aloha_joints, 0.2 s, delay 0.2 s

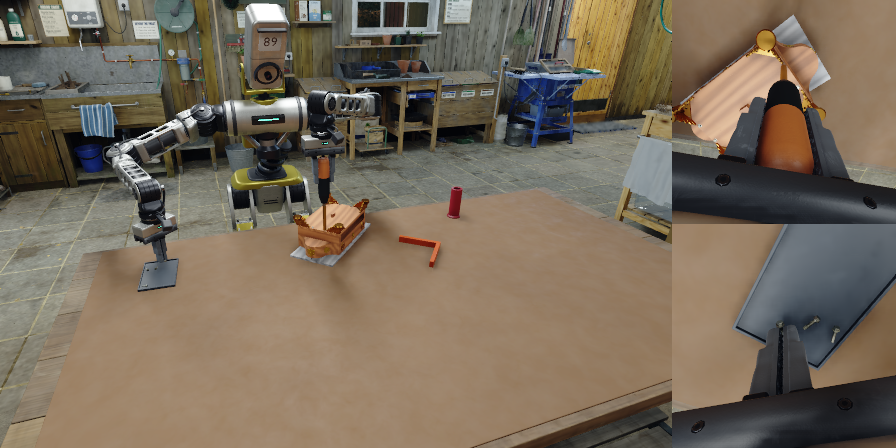R joints 54 63 -60 89 -106 87 -20, 450 -386 788, 0 0 -100, 68 -74 0, 2. L joints 103 17 -88 66 -81 100 50, 530 89 1010, 1 0 -100, 0 -100 0, 33. Torso joints 344. Base. Camera 1610 -195 1407, -86 25 -44, 29 96 0
[1.800, 0.302, -1.541, 1.154, -1.412, 1.747, 0.869, 0.30, 0.939, 1.094, -1.042, 1.556, -1.843, 1.525, -0.352, 0.02, 0.344, 0.000, 0.000, 0.000]

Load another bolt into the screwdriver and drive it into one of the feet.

[1.758, 0.305, -1.492, 1.154, -1.456, 1.763, 0.868, 0.00, 0.940, 1.091, -1.042, 1.552, -1.844, 1.526, -0.353, 0.00, 0.343, 0.000, 0.000, 0.000]
